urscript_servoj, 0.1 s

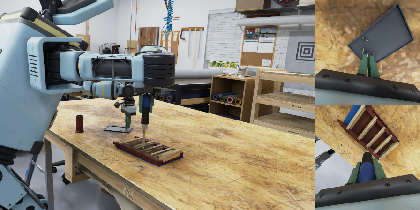R joints 119 66 -88 127 -86 94 0, 395 -293 215, -1 0 -100, 87 -49 0, 32. L joints 86 11 -66 65 57 -92 37, 581 77 26, 0 1 -100, 18 98 1, 6. Torso joints 419. Base. Camera -310 -1119 447, 67 72 -19, 74 -67 6
servoj([2.0759, 1.1595, -1.5345, 2.2210, -1.4929, 1.6365, 0.0085]) # right
rq_move(181) # right
servoj([1.5003, 0.1894, -1.1584, 1.1376, 0.9901, -1.6066, 0.6518]) # left
rq_move(242) # left
set_torso([0.419])
set_base([0.000, 0.000, 0.0000])

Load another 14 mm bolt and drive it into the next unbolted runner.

servoj([2.0775, 1.1593, -1.5330, 2.2210, -1.4903, 1.6381, 0.0085]) # right
rq_move(255) # right
servoj([1.4934, 0.1901, -1.1602, 1.1372, 0.9862, -1.5994, 0.6499]) # left
rq_move(237) # left
